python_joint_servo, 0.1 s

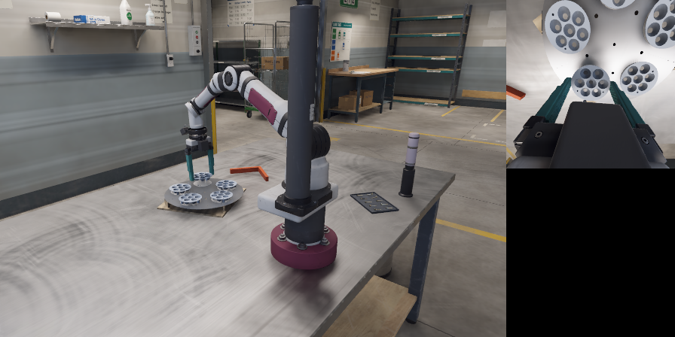R joints 12 58 62 -22 71 160, 509 -113 62, -3 -3 -100, 18 98 -3, 74. Camera -425 704 510, 61 -72 -33, -77 -64 -1
arm.servo_j([0.204, 1.018, 1.087, -0.380, 1.248, 2.793])
arm.gripper.move(0.074)

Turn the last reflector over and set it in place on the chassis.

arm.servo_j([0.207, 1.032, 1.092, -0.371, 1.215, 2.809])
arm.gripper.move(0.069)
